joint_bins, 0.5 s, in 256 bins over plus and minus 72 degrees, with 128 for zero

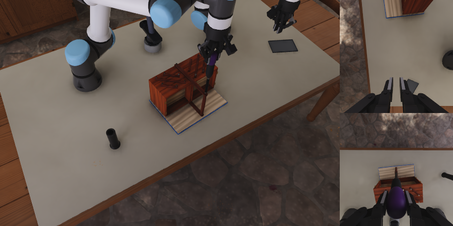R joints 28 17 62 80 90 27, 542 -17 401, 0 0 -100, 0 -100 0, 34. L joints -15 -13 105 93 90 75, 477 392 322, 0 1 -100, -100 0 0, 14. Camera 1093 -509 1119, -48 27 -83, 49 87 0

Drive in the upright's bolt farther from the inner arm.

128 128 129 129 128 128 73 128 128 128 128 128 128 42
